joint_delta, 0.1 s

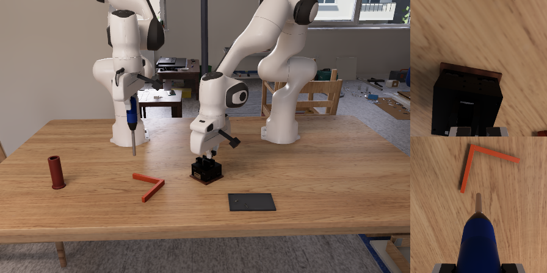R joints 4 -20 9 144 4 56 -69, 471 -259 309, 0 -1 -100, 98 -17 0, 34. L joints 6 22 34 130 -21 34 -72, 458 8 116, -1 0 -100, 79 -61 -1, 12. Camera 1541 -49 631, -92 3 -38, 3 100 0

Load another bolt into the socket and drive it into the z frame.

R500499500499500502500466 L503517467469505506558496
